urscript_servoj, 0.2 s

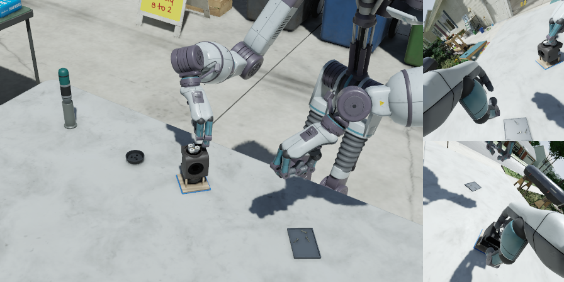R joints 30 15 -16 102 47 -90 -39, 624 -82 148, 0 0 -100, 41 91 0, 39, tips 21 18 145, 22 99 146, 8 54 92. L joints 91 70 -101 116 56 -44 40, 621 298 246, 0 0 -100, -94 34 0, 8, tips 24 -38 133, 26 -78 135, 9 -55 93. Torso joints 563. Base. Camera 1482 913 1112, -54 -59 -60, -76 64 5
servoj([0.5154, 0.2604, -0.2745, 1.7761, 0.8213, -1.5658, -0.6777]) # right
rq_move(172) # right
set_thumb([0.021, 0.018, 0.145]) # right
set_index([0.022, 0.099, 0.146]) # right
set_middle([0.008, 0.054, 0.092]) # right
servoj([1.5937, 1.2152, -1.7628, 2.0193, 0.9845, -0.7683, 0.6994]) # left
rq_move(238) # left
set_thumb([0.024, -0.038, 0.133]) # left
set_index([0.026, -0.078, 0.135]) # left
set_middle([0.009, -0.055, 0.093]) # left
set_torso([0.563])
set_base([0.000, 0.000, 0.0000])

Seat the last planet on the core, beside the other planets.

servoj([0.5195, 0.2605, -0.2757, 1.7615, 0.8225, -1.5599, -0.6849]) # right
rq_move(170) # right
set_thumb([0.022, 0.017, 0.145]) # right
set_index([0.022, 0.100, 0.146]) # right
rq_move(239) # left
set_index([0.026, -0.079, 0.135]) # left
set_middle([0.009, -0.054, 0.093]) # left
set_base([0.000, 0.000, 0.0001])
